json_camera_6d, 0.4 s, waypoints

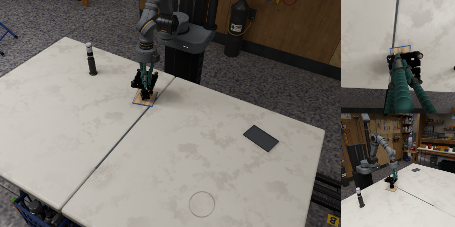R -124 -154 1495, -6 78 62, -92 20 -34, 19. Base. Camera 1098, 4 -71 -71
{"arm": {"position": [-0.124, -0.154, 1.495], "rotation": [0.386, 0.589, -0.710, -0.921, 0.198, -0.336], "gripper": 0.019}, "base": [0.000, 0.000, 0.000]}

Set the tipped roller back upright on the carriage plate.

{"arm": {"position": [-0.125, -0.158, 1.496], "rotation": [0.386, 0.590, -0.709, -0.921, 0.198, -0.336], "gripper": 0.000}, "base": [0.000, 0.000, 0.000]}
